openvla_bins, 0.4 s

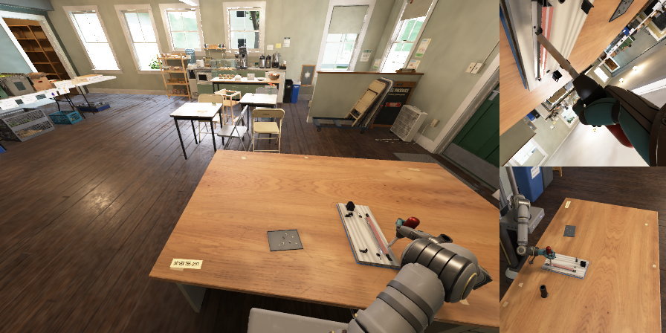R 620 212 673, 46 -46 76, -89 -18 42, 0, tips 31 55 85, 17 29 60, 5 28 60. Base. Camera 735, 0 -80 -59

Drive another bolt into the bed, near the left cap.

125 130 131 128 128 128 0 128 128 128 127 128 128 128 128 128 128 128 128
